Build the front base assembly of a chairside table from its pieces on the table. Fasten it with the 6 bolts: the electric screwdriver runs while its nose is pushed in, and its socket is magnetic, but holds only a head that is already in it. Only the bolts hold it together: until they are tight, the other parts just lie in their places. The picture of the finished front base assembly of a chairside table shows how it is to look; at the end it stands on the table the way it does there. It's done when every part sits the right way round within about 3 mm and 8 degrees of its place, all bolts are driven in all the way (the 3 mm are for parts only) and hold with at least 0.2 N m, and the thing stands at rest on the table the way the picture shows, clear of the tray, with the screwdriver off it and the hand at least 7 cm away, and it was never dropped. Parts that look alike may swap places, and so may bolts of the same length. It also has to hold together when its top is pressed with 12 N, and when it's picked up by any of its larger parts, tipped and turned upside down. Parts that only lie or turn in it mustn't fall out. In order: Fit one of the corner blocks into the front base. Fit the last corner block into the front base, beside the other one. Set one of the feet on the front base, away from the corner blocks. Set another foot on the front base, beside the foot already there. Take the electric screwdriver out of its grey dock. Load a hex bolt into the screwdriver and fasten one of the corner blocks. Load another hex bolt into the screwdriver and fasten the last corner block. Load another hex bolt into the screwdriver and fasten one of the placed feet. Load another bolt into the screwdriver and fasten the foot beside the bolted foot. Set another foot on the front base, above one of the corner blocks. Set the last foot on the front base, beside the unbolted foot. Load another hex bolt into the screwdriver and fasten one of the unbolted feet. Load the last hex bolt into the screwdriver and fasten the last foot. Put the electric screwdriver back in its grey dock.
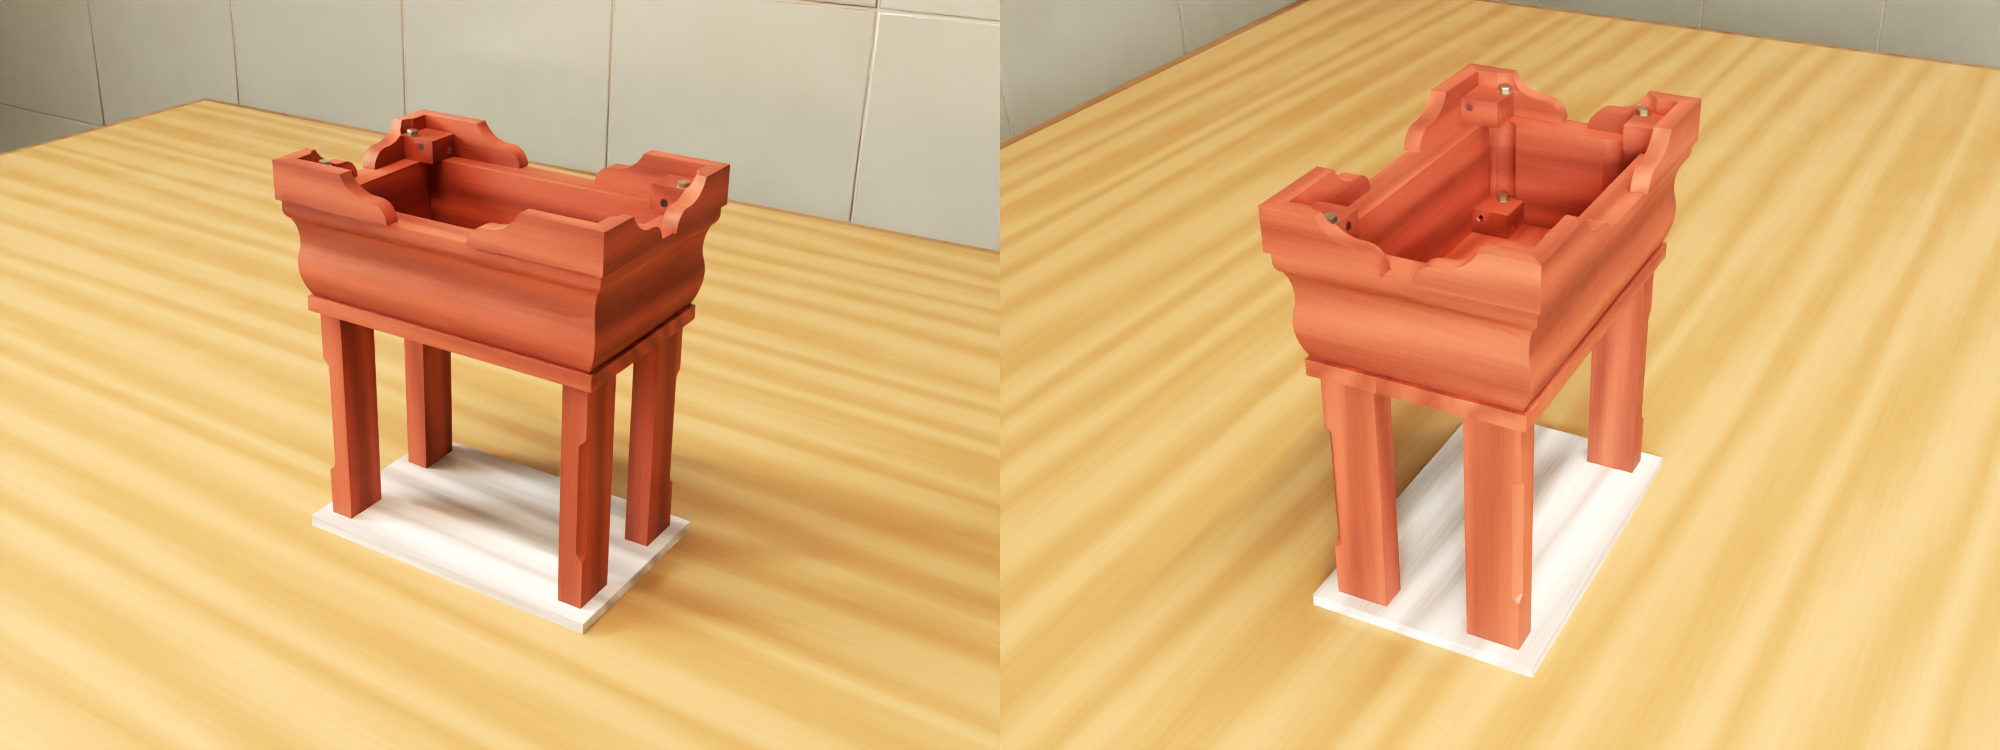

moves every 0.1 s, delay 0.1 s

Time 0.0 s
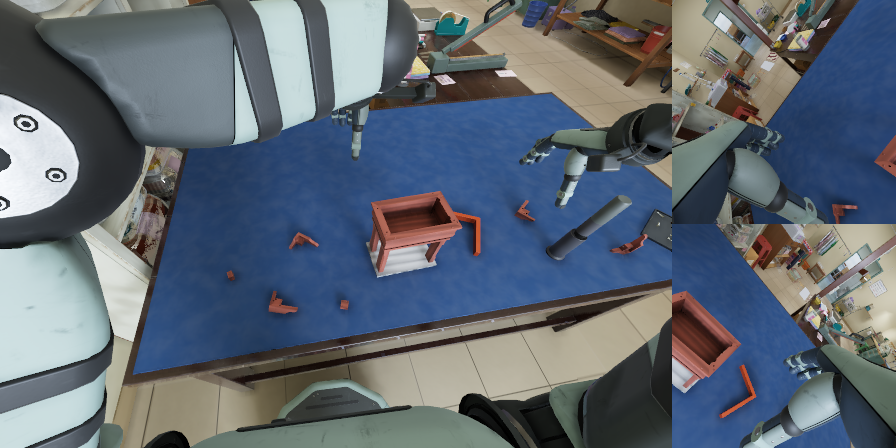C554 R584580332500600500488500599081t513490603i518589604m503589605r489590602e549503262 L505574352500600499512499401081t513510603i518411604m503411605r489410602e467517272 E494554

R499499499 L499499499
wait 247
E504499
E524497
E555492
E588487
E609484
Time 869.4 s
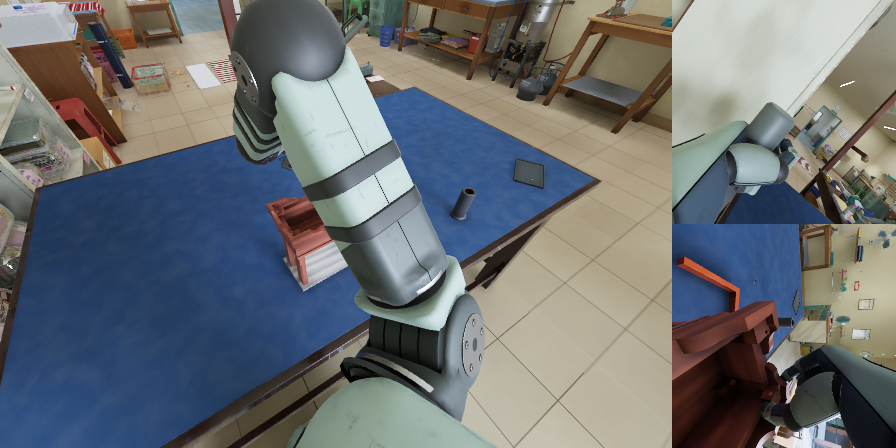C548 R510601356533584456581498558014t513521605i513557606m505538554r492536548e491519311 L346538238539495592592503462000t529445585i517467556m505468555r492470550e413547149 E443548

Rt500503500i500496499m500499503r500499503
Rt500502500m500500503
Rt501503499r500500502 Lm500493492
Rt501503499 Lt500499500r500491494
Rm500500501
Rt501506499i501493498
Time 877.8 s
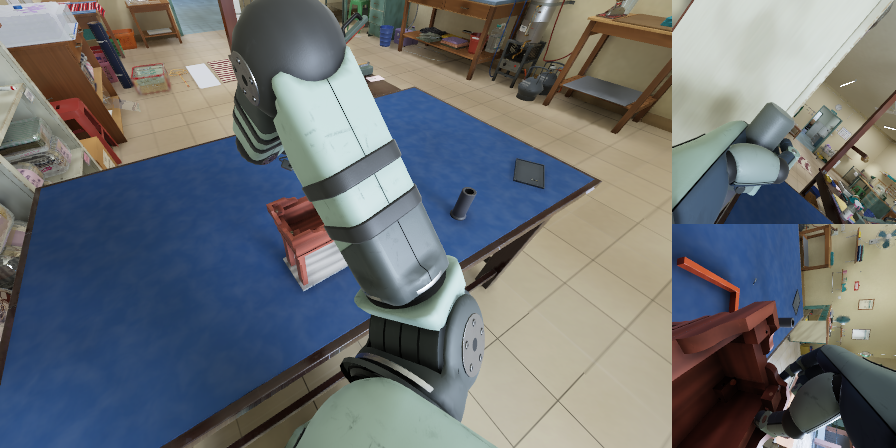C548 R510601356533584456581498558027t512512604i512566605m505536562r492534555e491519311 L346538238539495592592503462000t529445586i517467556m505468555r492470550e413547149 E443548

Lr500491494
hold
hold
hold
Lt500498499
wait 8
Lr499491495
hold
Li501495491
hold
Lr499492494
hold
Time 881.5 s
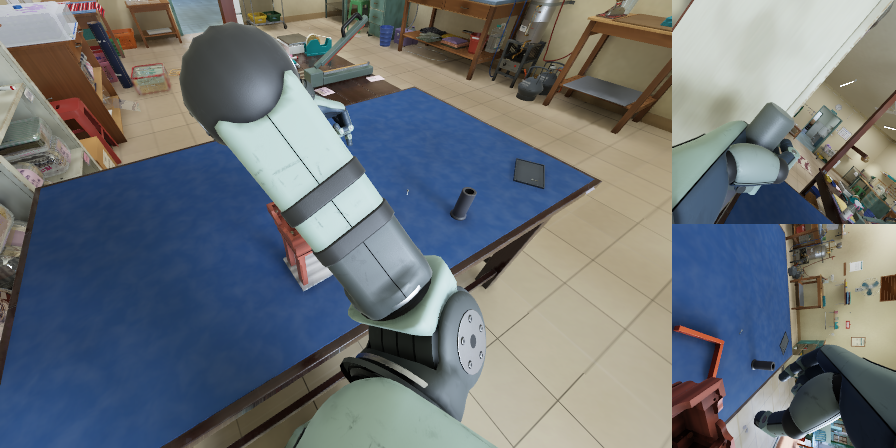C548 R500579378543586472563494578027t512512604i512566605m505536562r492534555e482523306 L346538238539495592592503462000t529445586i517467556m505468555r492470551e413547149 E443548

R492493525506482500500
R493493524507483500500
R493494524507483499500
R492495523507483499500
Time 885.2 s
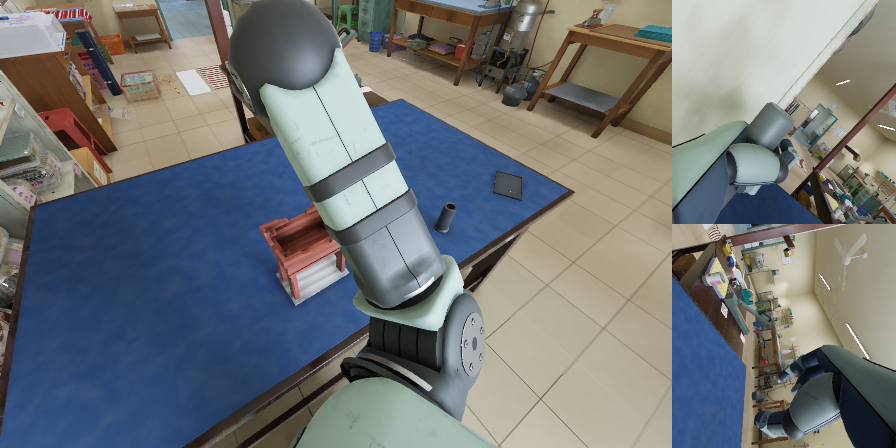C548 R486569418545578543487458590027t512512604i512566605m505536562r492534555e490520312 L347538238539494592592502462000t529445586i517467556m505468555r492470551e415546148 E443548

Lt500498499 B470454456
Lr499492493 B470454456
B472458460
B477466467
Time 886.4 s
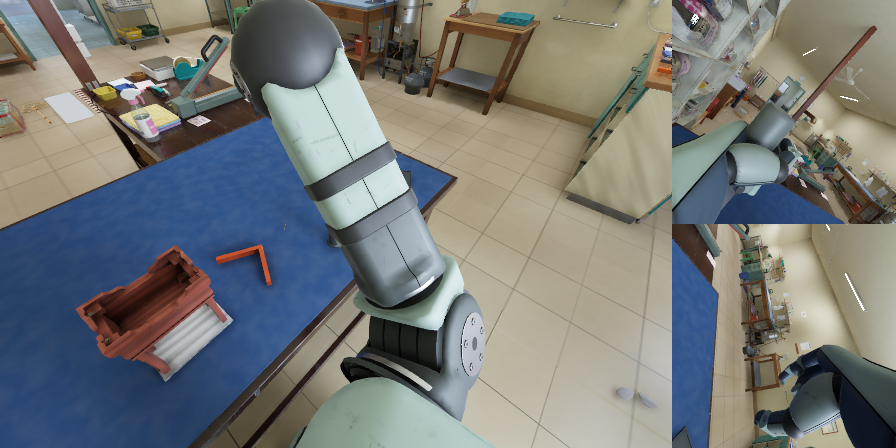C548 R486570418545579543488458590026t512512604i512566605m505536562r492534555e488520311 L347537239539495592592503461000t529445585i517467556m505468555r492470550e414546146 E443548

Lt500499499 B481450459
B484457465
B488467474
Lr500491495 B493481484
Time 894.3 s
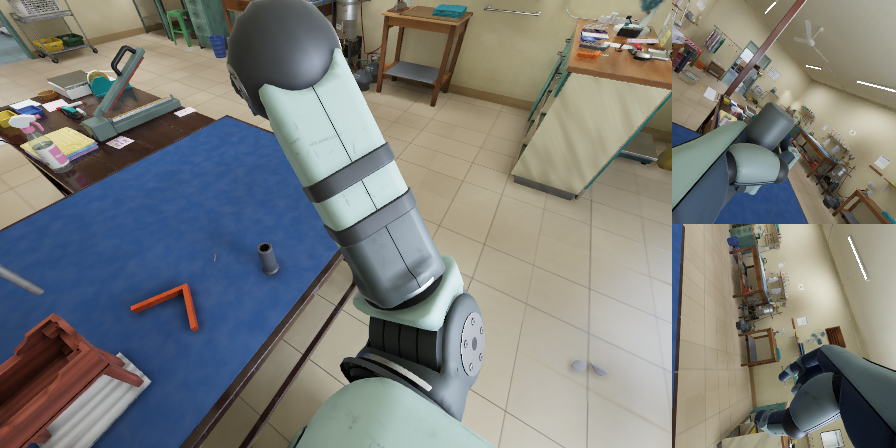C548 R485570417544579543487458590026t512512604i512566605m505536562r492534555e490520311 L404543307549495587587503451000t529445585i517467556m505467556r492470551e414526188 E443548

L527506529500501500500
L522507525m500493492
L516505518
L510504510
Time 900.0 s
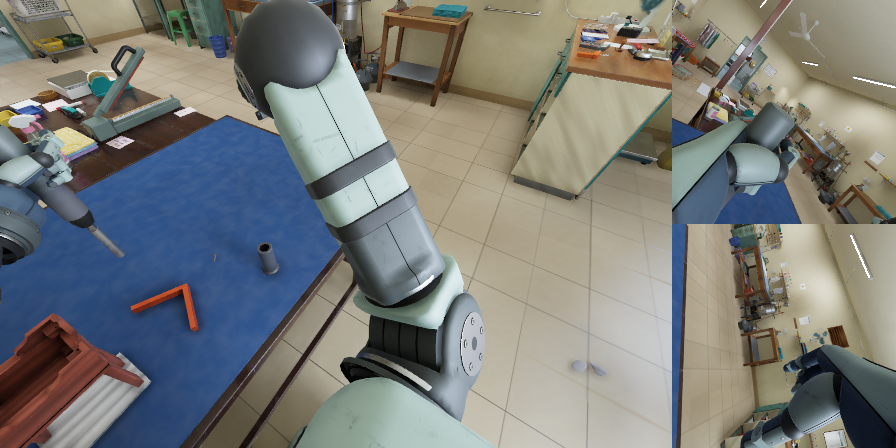C548 R487575418543580542488459591053t513494604i513582606m505536562r492534555e491521313 L418547324550494586586503450000t529445585i517467556m505468556r492470550e418525205 E443548

R515536504492497510500t500511488i500491488
R517540506491497512500t500510490i500491490
R519543508489497513500t500510495i501491495 Lt500499500
R519545508489497513500t500510498i501491498 Lm501493492
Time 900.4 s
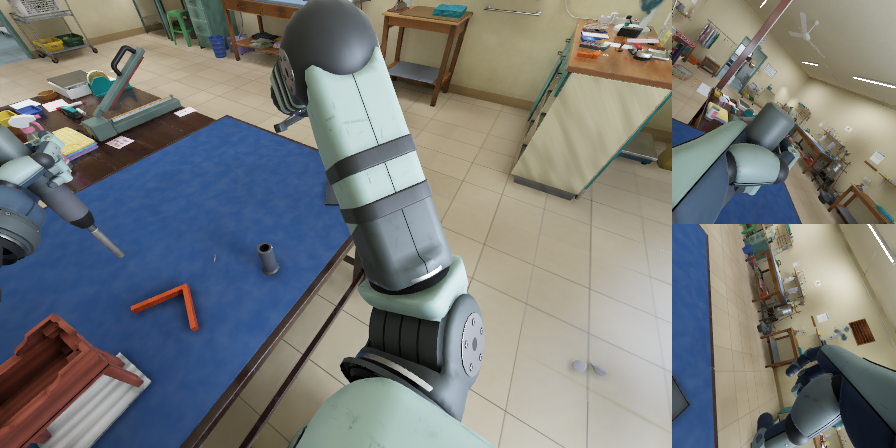C548 R492591421530589533489469594031t513509593i513569593m505536562r492534555e500522322 L418547324550494586586503450000t529445584i517467556m504468556r492470550e417525205 E443548

R518546507489497513500t501510499i501490500
R517545506489497512500t501509500i501489500
R517544506490497512500i501495500 Lt499499500
R516545505491497511500t501504500i501495500
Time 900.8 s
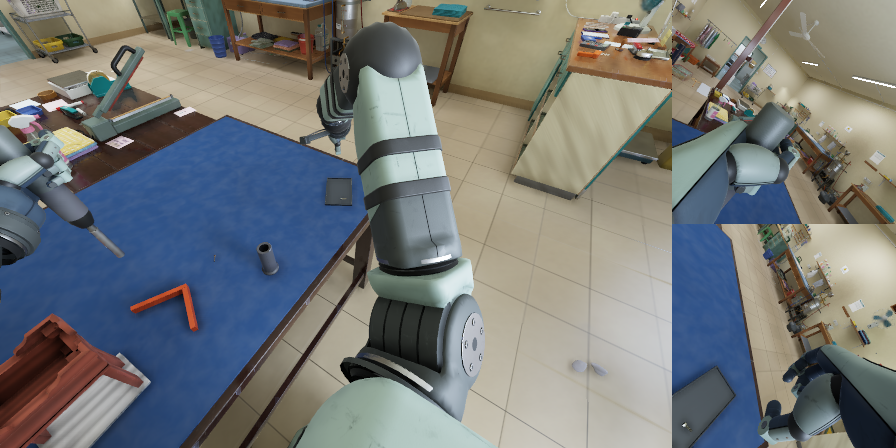C548 R499612425511598517490484598013t514521591i514557592m505536562r492534555e513530334 L418547324550494586586503450000t529445585i517467556m505468556r492470550e417525205 E443548

R515547503492497510500t500503500i500499500
R514547504493498509500t500498499i501495499
R513546504494498508500t500505496i502489495m500500498r500500498
R511544503495499506500t501512493i503484491m500500497 Lt500498499r499491495
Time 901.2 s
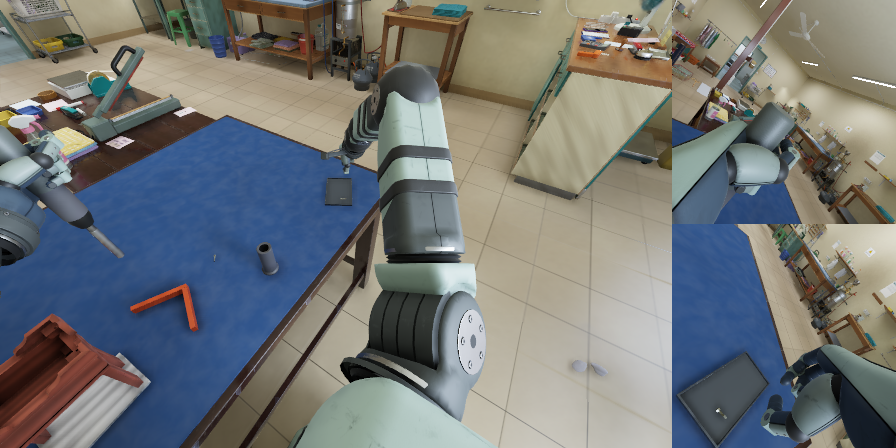C548 R505633427496600504487496599007t514525591i515553591m505536562r492534555e524544344 L418547324550494586586503450000t529445586i517467556m505468556r492470550e417525205 E443548

R508539502497499504500t501514493i502487492r500500497
R506530501t500497503i498509505m500500502r500500502
R504520499500500501500t500495504
R502510498
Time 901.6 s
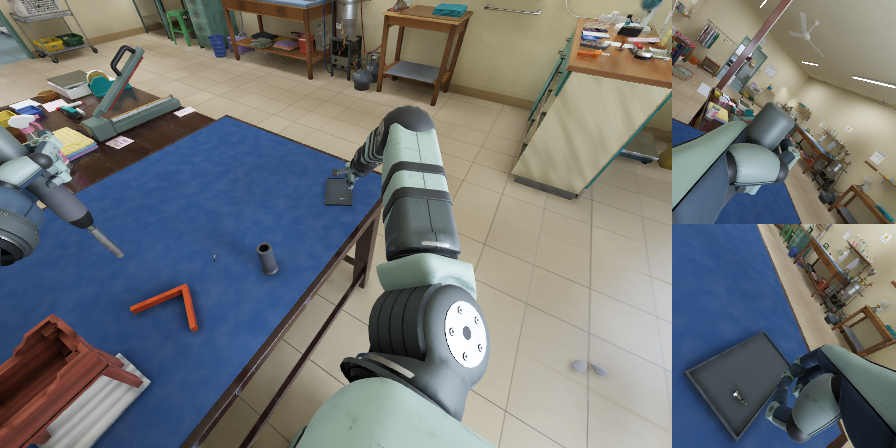C548 R509651428490599498486500599000t515532587i517543587m505536560r492534553e527559349 L417547323550494586586503450000t529445586i517467556m505468556r492470551e417525205 E443548

R500502498i499503501
Lm500494492r500492494
hold
hold
hold
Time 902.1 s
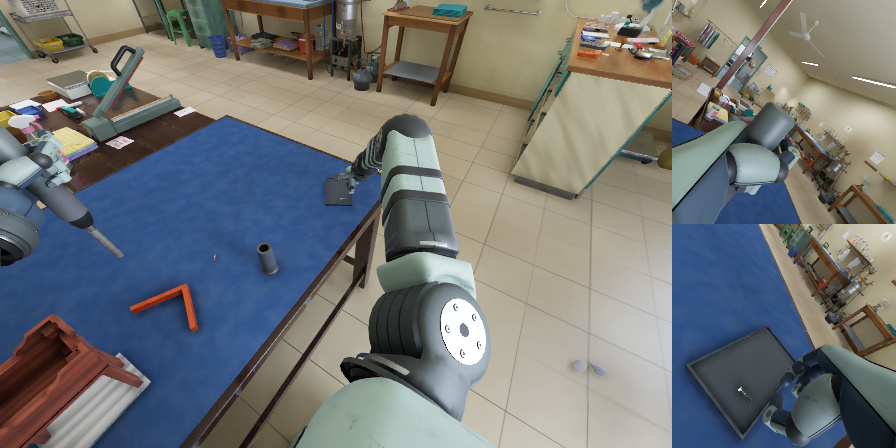C548 R509654428489599498486500599004t515527590i515551592m506536562r492534556e527561350 L418547324550494586586503450000t529445586i517467556m505468556r492470551e417525205 E443548

hold
hold
Lm499493492
Lt499498499
hold
Lr499492494
hold
hold
Lm501493492
hold
Lt499498498
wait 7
Lt500499500
hold
hold
hold
R499501498 Lt499499499
R496505497
R494509496
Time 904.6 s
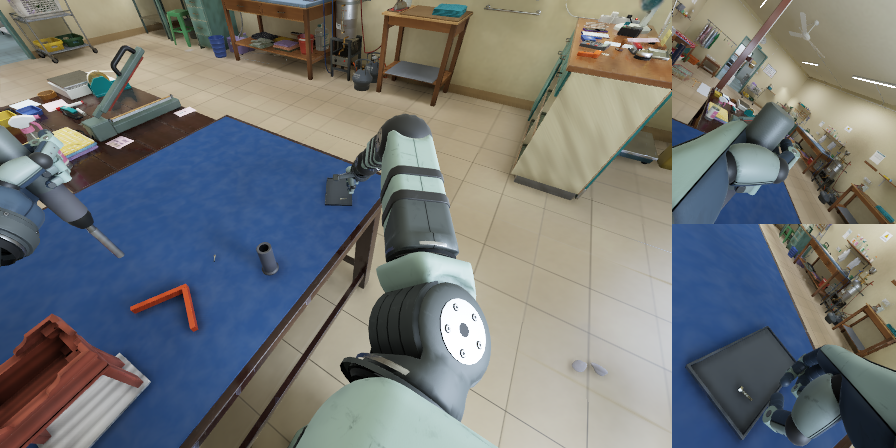C548 R509655428489599498486500599004t515527590i515551592m506536562r492534556e527562350 L418547324550494586586503450000t529445586i517467556m505468556r492470550e417525205 E443548

R494510496
R494510496
R495509496
R497508496
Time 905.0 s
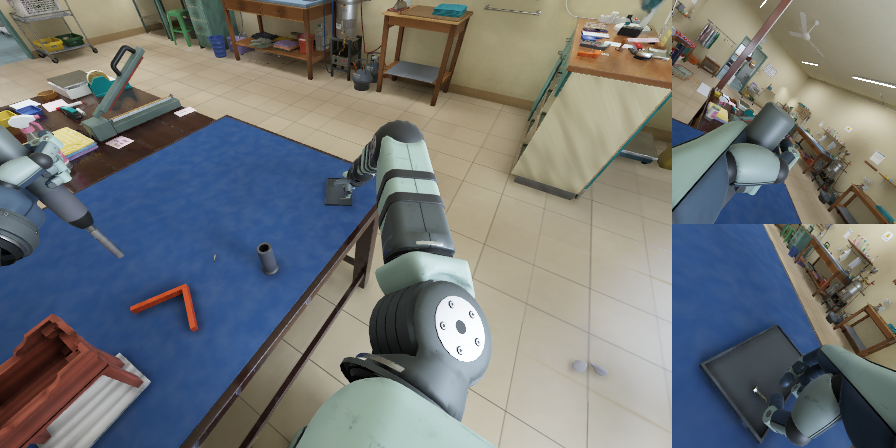C548 R506660427489599498486500599004t515527590i515551592m506536562r492534556e525565351 L418547324550494586586503450000t529445585i517467556m505468556r492470550e417525205 E443548

R498507497
R499506498
R500505499
R501504499
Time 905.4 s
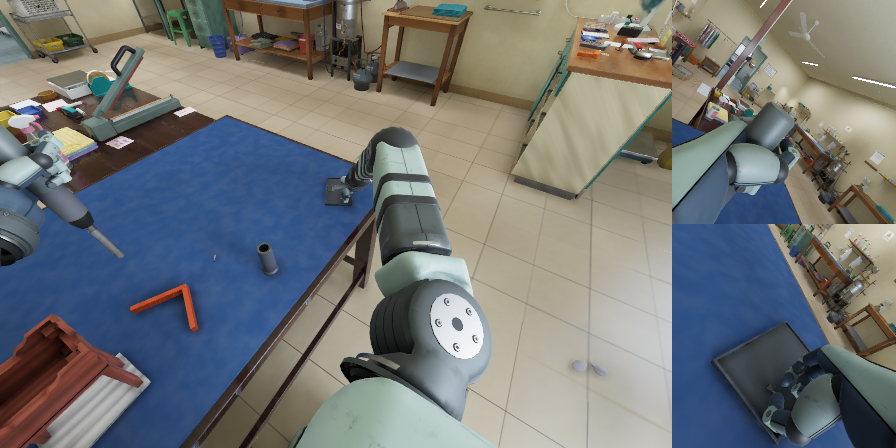C548 R505664427489599498486500599004t515527590i515551592m506536562r492534556e524568351 L418547324550494586586503450000t529445585i517467556m505468556r492470550e417525205 E443548

R501503498
hold
Rt500502500i500499500 Lt500498499m499494492
Rt500505500i501496500
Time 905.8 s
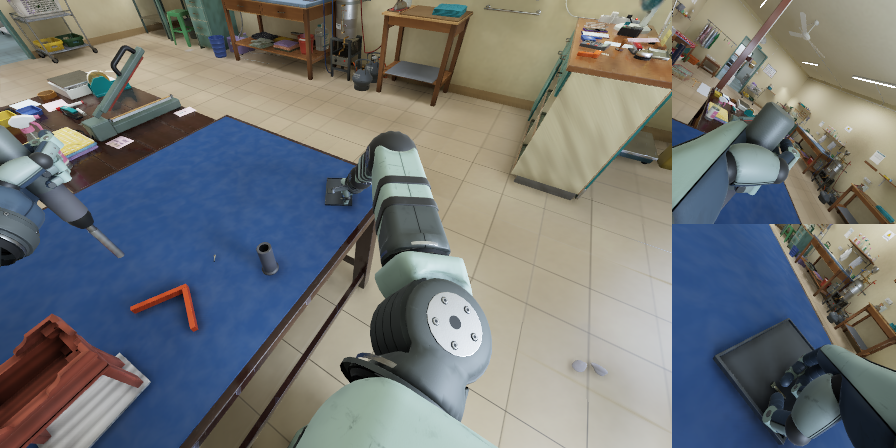C548 R505665427489599498486500599004t515527590i515551591m506536562r492534556e523569351 L418547324550494586586503450000t529445585i517467556m505468556r492470550e417525205 E443548

Rt500505500i501495500
hold
Rt500503500i500496500
Ri500496500 Lm501493492
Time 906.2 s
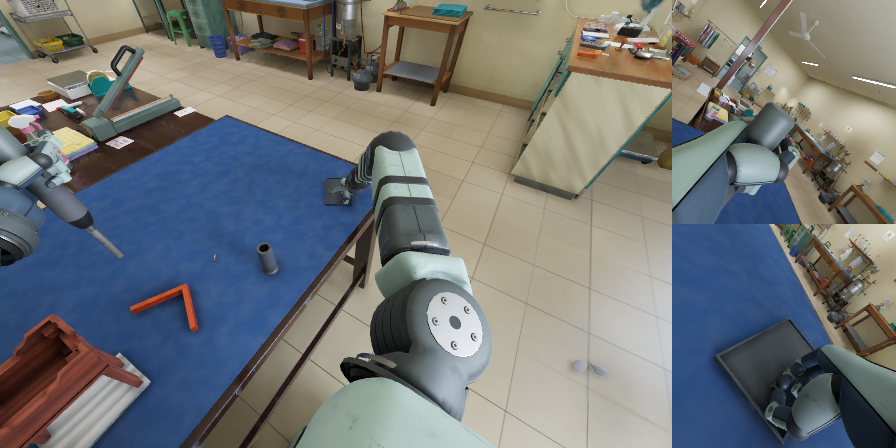C548 R505665427489599498486500599000t515532590i516547591m506536562r492534556e523570351 L418547324550494586586503450000t529445586i517467556m504468555r492470550e417525205 E443548

R500496498t499503500i500496500
R500499498t500499500i500499500
Rt501502498i501497498m500500499r500500499
Rt501502498m500500498r500500497
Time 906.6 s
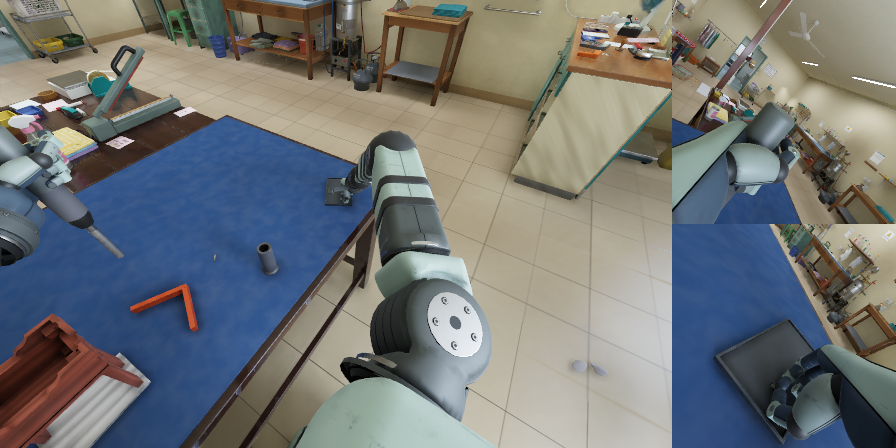C548 R505665427489599498486500599000t514533590i516544592m506536562r492534556e523569351 L418547324550494586586503450000t529445586i517467556m505468555r492470550e417525205 E443548

Rt501504498i501496498m500500497
Rt500504499m500500497
Rm500500497r500500498 Lt499499499
hold
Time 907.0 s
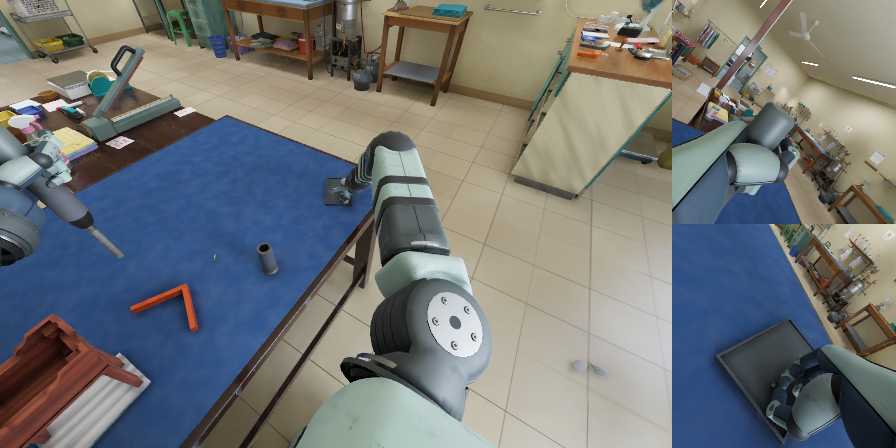C548 R505665427489599498486500599000t515533590i517544591m506536559r492534553e523569351 L418547324550494586586503450000t529445586i517467556m505468555r492470550e417525205 E443548

Rm500501498r500501498
R501495499
R500488499m500500498r500501498
R497481495m500500498
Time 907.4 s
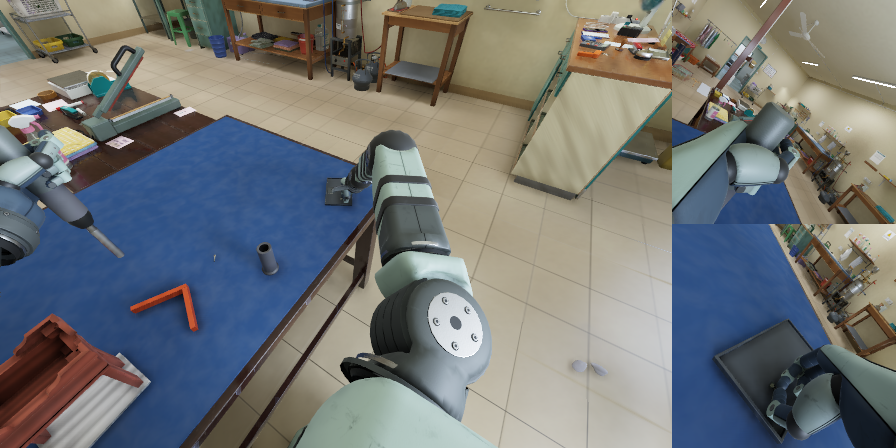C548 R505664427489599498486500599000t515533590i517544592m506537556r492535551e523569351 L418547324550494586586503450000t529445585i517467556m505468555r492470550e417525205 E443548

R493476490501499500500t501503498r500501498
R488472483500498501500i500497498
R484469478498497503500e498468492
R480469474497494505500t500502499
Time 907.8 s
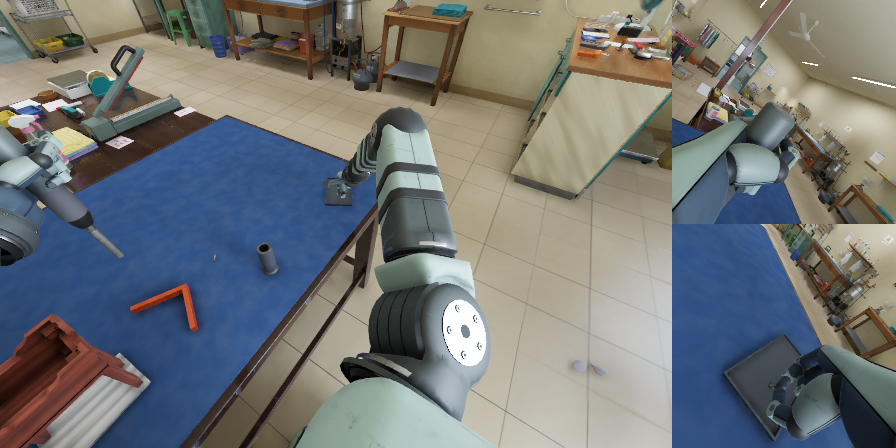C548 R501654422488599498484500599000t515533590i516544592m506537555r492536549e524558349 L418547323550494586586503450000t529445585i517467556m505468555r492470550e417525205 E443548

R478470471496492507500i500498499
R476473468495491509500m500500501r500499501
R475476467494490510500
R473478467493489511500 Lt499498499
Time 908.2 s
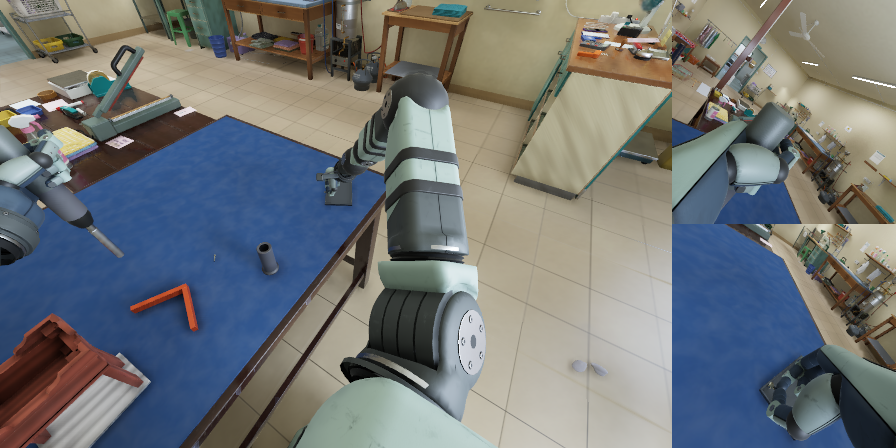C548 R490642409477597489472504596000t515533590i516544592m506537555r492535549e527545345 L418547324550494586586503450000t529445585i517467556m505468555r492470550e417525205 E443548

R471479466493489513500
R471482465492489514500
R470484463492489515500m500500501 Lm499493492
R470486462492490516500
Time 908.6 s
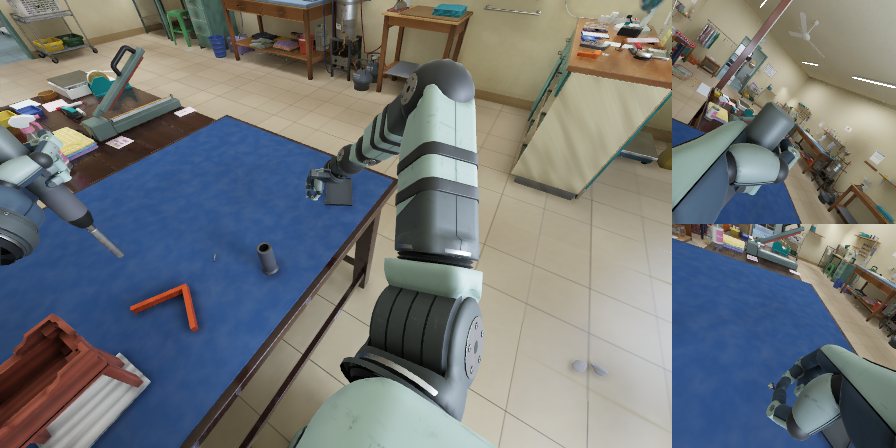C548 R477633393462589474455507589000t515533590i516544592m506537555r492535549e533539342 L418547324550494586586503450000t529445585i517467556m505468555r492470550e417525205 E443548

R470489463491491516500
R470491464491492516500
R469491463490493517500r500500501
R469491463490494518500 Lm501493492
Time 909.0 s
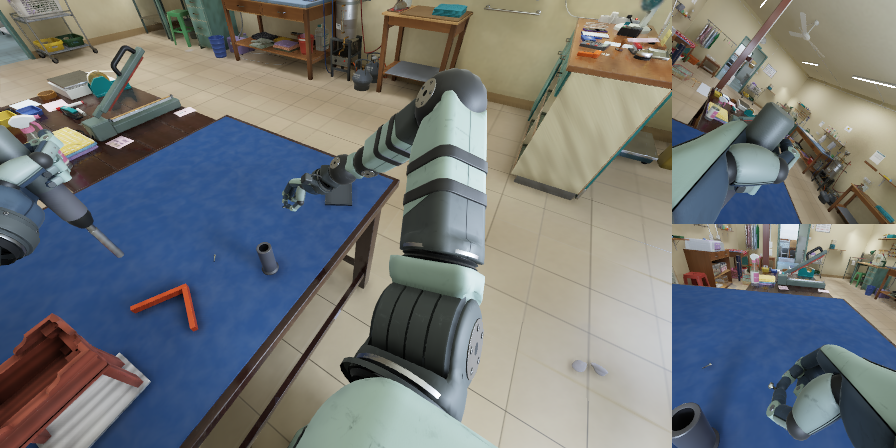C548 R463628377447573456442506581000t515533590i516544592m506537556r492535549e538542342 L418547324550494586586503450000t529445585i517467556m504468555r492470550e417525205 E443548

R470493463490495518500e511528509
R470495463489496517500
R469495463489497518500t501502499
R470495462489499518500
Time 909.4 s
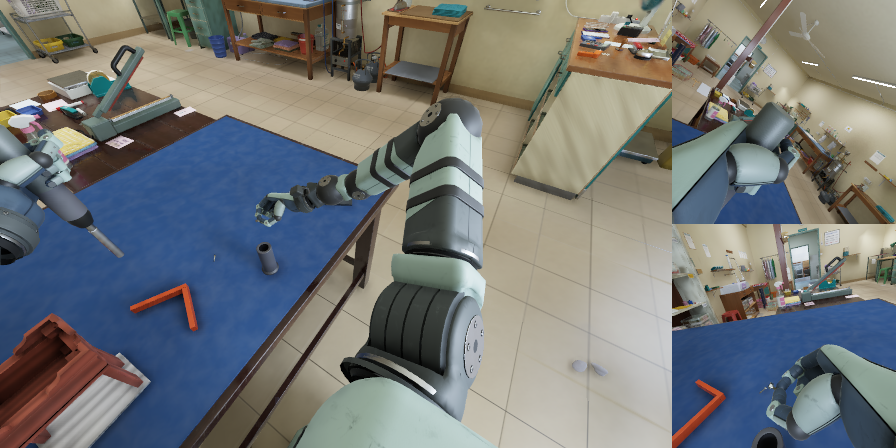C548 R449625360434548442435503576000t514533590i516544592m506537556r492535550e542553346 L418547324550494586586503450000t529445585i517467556m505468555r492470550e417525205 E443548

R471496461488500517500 Lt500499499
R471497461488501517500
R470499461488502516500
R469500460487503516500
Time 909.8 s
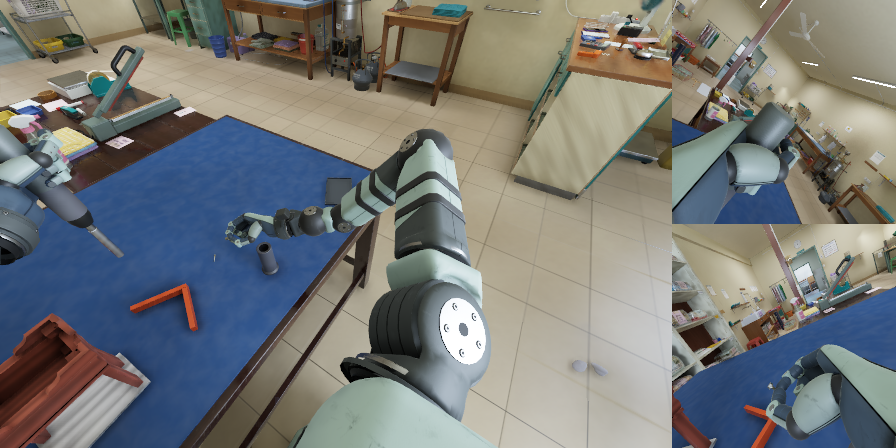C548 R435623343425519436435500576000t515533590i516544592m506537556r492535550e537568350 L418547324550494586586503450000t529445585i517467556m505468555r492470550e417525205 E443548

R469500459487504515500
R469502458487504514500t500503499
R469502458488504513500
R470503461490504511500e461544486
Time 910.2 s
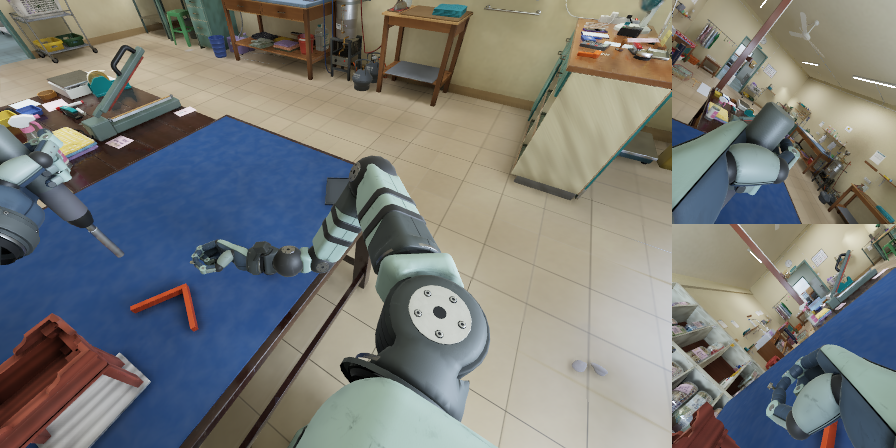C548 R421622326421489439439501579000t515533590i516544592m506537556r492535550e517582351 L418547324550494586586503450000t529445585i517467556m505468555r492470550e417525205 E443548

R472502465492504508500e473543484 Lt499499500
R478502473495503505500e482533486
R485502481497501503500e489523489
R492501489
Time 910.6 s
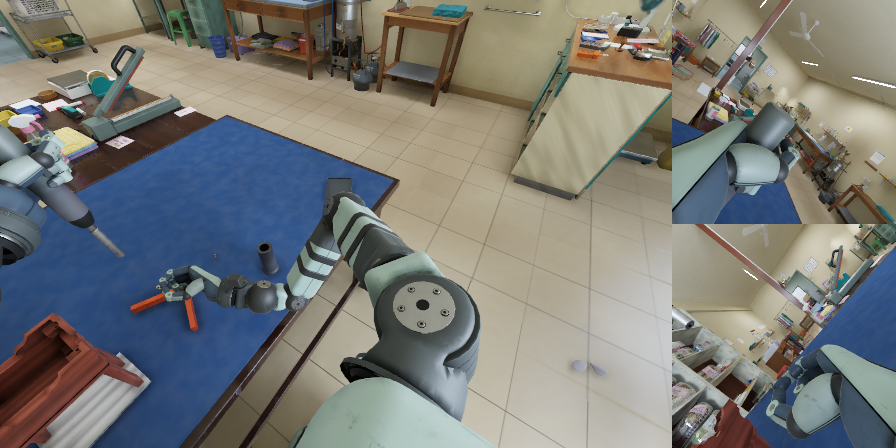C548 R410623313420474445443504582000t515533590i516544592m506537556r492535550e504599345 L418547324550494586586503450000t529445586i517467556m505468555r492470550e418525205 E443548

R498500494500500500500
R500500498 Lr500491494
Lt500498499
hold
hold
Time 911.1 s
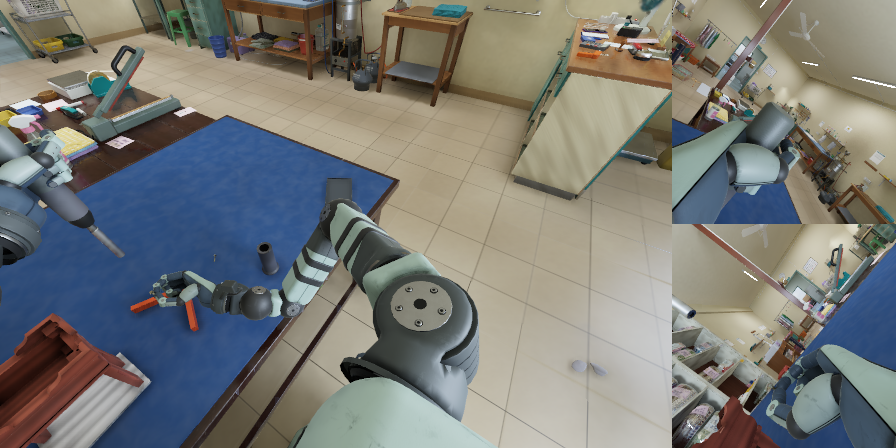C548 R409624311420474446443504582000t515533590i516544592m506537556r492535550e502602343 L418547324550494586586503450000t529445586i517467556m505468555r492470550e417525205 E443548

hold
hold
Lm499493492
hold
Lt499498498r499491494
hold
Lm500493492
hold
hold
Lm501493492
Lr499492494
hold
hold
Lt499499500
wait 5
Rt500503498
Lm500493492
Lr499491495
hold
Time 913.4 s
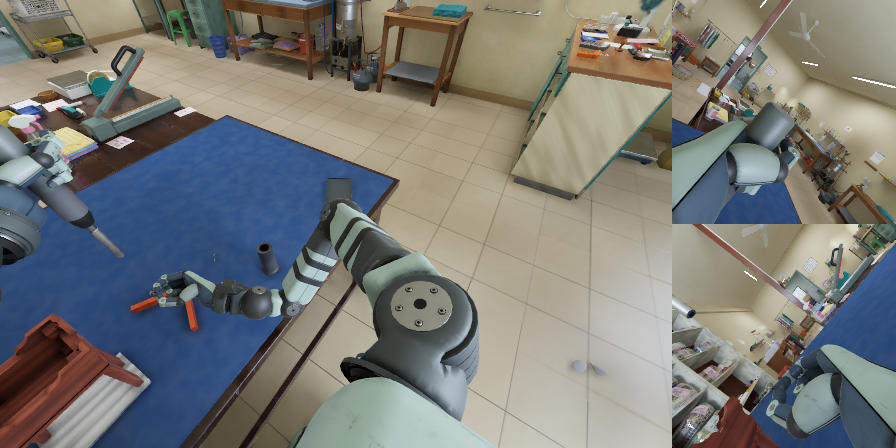C548 R409624311420474446443504582000t515534590i516544592m506537556r492535550e502602343 L418547324550494586586503450000t529445586i517467556m505468555r492470550e417525205 E443548

hold
hold
Lt500499499
hold
Lr499492494
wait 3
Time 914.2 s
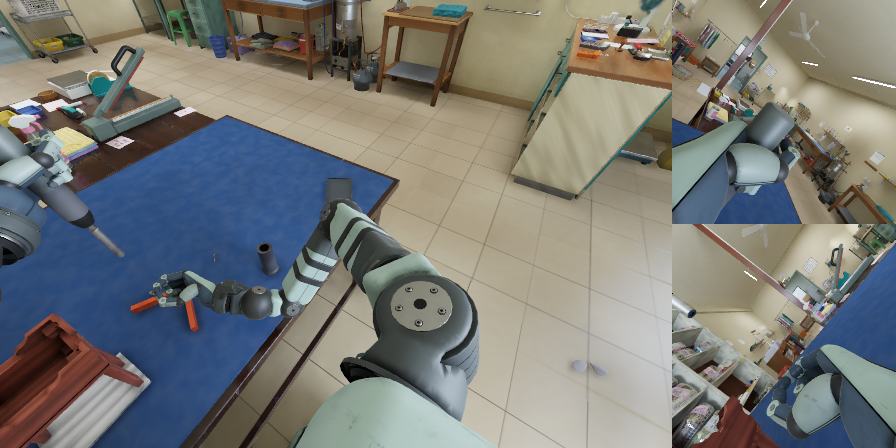C548 R409624311420474446443504582000t514534590i516544592m506537556r492535550e502602343 L418547324550494586586503450000t529445584i517467556m504468555r492470551e417525205 E443548

Lt499499498
hold
Lm499493492
hold
Lt500499500
hold
hold
Lm501493492
Lt499498500
hold
hold
hold
hold
Lr500492494
hold
hold
hold
hold
hold
hold
hold
Lt500498498
hold
hold
hold
hold
Lt499499499
Lm500493493
hold
hold
hold
hold
hold
hold
Lm500493492
hold
Lt499499500r499492494
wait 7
Lt500498499
hold
hold
hold
hold
hold
hold
R501497499
R500492499499498502500
R500486500498496504500
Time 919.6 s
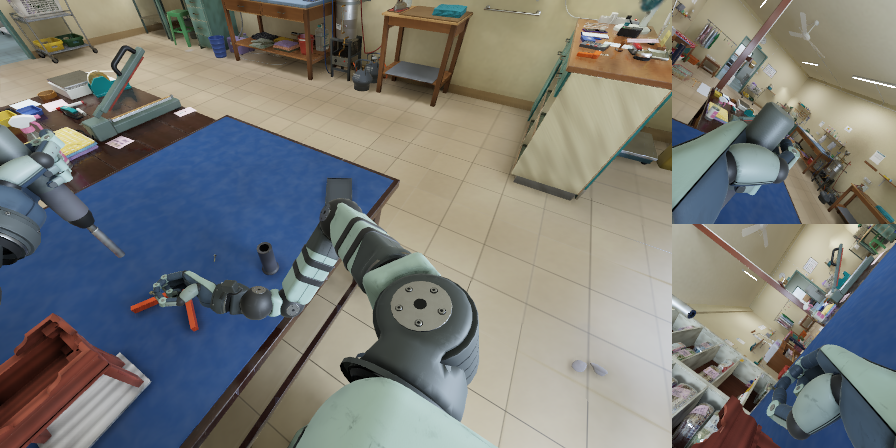C548 R409623311420474446443504582000t514534590i516544592m506537556r492535550e502602343 L418547324550494586586503450000t529445586i517467556m505468556r492470550e417525205 E443548

R500479502497495506500
R500473503496493508500 Lt499498498
R500469502495492509500
R501469501495493508500 Lm500494491
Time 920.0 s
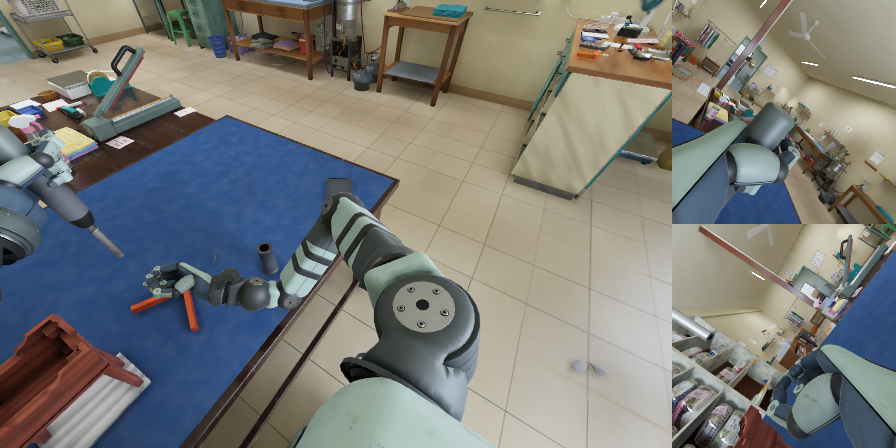C548 R409615312428464441436503577000t514534590i516544592m506537556r492535550e503598345 L418547324550494586586503450000t529445586i517467556m505468556r492470550e417525205 E443548

R501472501496494506500e504493503
R500476501497496505500
R500482500 Lr499491495
R501488499 Lt499499499m500493492
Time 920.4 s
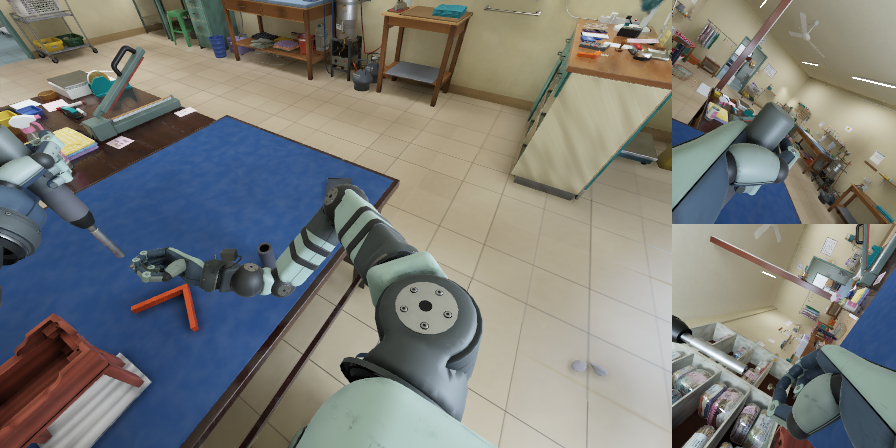C548 R409603313437454438429501571000t514534590i516544592m506537556r492535550e504595346 L418547324550494586586503450000t529445585i517467556m505468555r492470550e417525205 E443548

R501494499
hold
Lt500499500
hold
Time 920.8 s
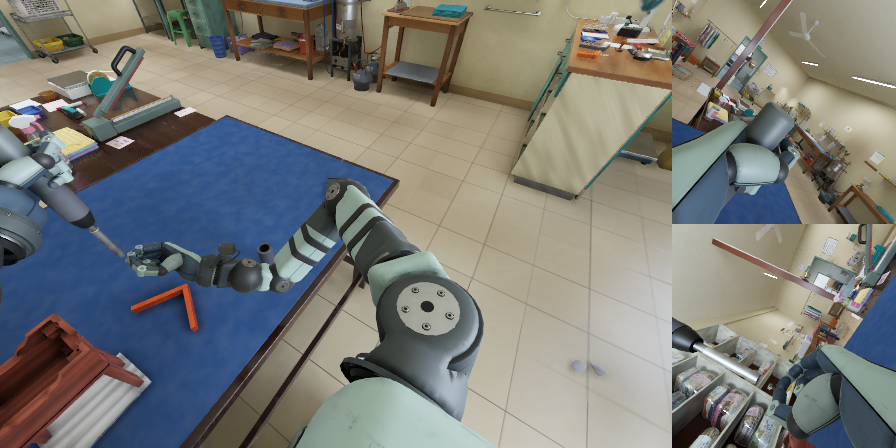C548 R409599313437453438429501571000t514534590i516544592m506537556r492535550e505593347 L418548324550494586586503450000t529445586i517467556m504468555r492470551e417525205 E443548

hold
hold
hold
hold
Lr500492494
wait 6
Lm500493493
hold
Lr499492494
hold
Lt499498499
hold
hold
Rt501502499
R500498498497500504500
R499496497492500508500 Lm500493492
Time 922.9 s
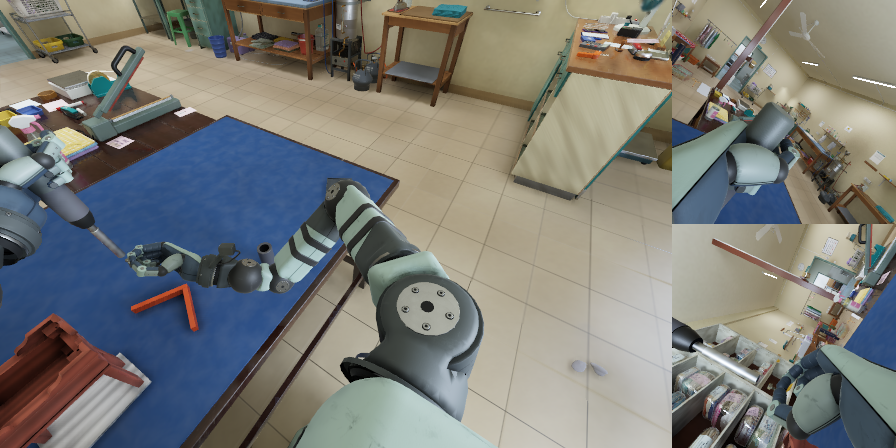C548 R409599313438452438429500571000t515534590i516544592m506537556r492535550e505593347 L418548324550494586586503450000t529445586i517467556m504468556r492470550e417525205 E443548

R499495498493500506500t500502499
R500495498
R501494498
R502495498
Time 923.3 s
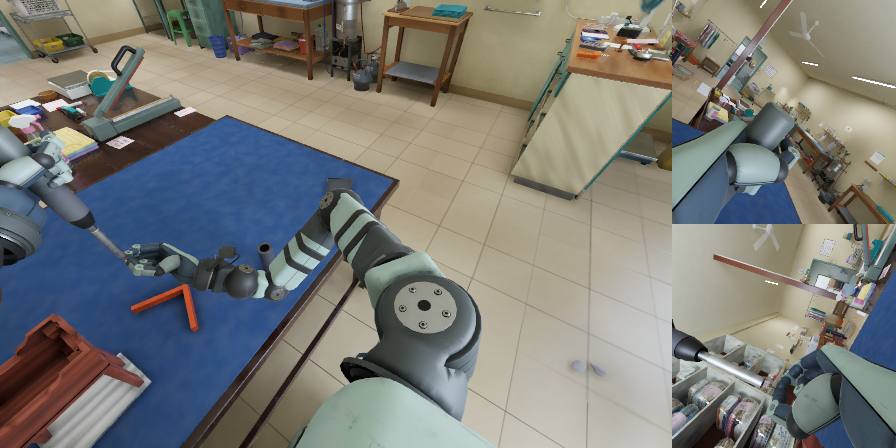C548 R409597313441443442429501570000t515534590i516544592m506537556r492535550e502597345 L418548324550494586586503450000t529445586i517467556m504468556r492470550e418525205 E443548

R501497499
R500498499
R500497499
R501497498
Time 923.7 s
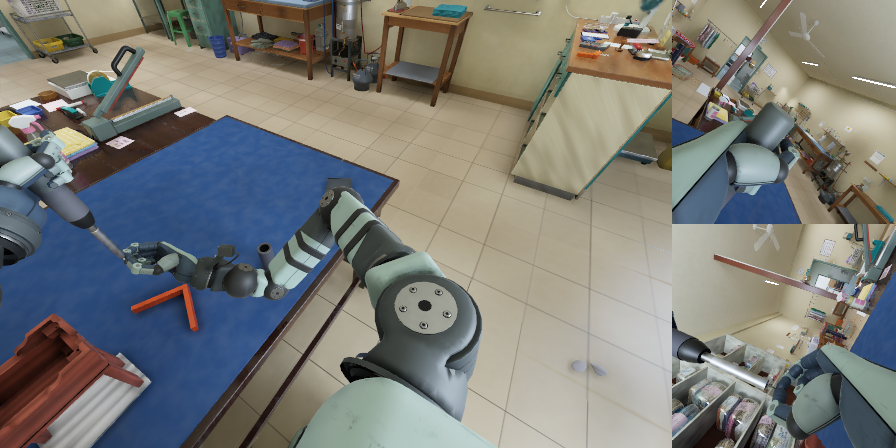C548 R409596313441444442429501570000t515534590i516544592m506537556r492535550e502596345 L418548324550494586586503450000t529445586i517467556m504468556r492470550e417525205 E443548

hold
R501498498501500499500
R501498499503500498500
R501499499505500496500
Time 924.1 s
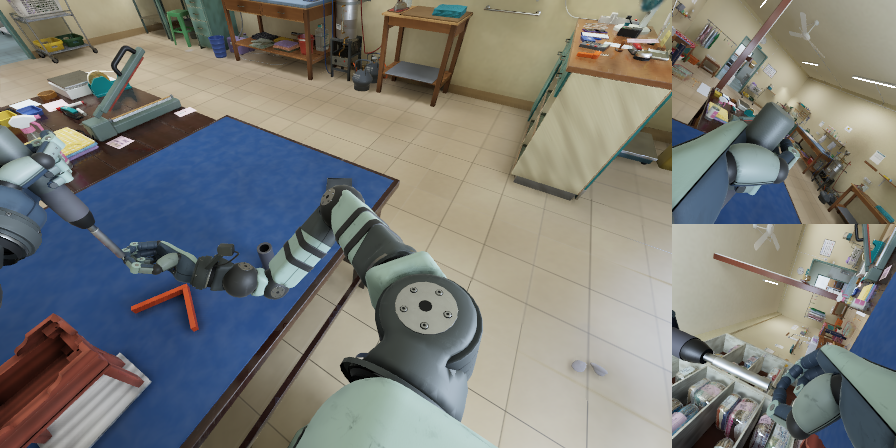C548 R409596313441445441429501571000t515534590i516544592m506537556r492535550e503595346 L418548324550494586586503450000t529445586i517467556m504468556r492470550e417525205 E443548

R501499499506500495500
R501498499506500494500 Lt499498498
R501498499506495494500
R501498500505490495500
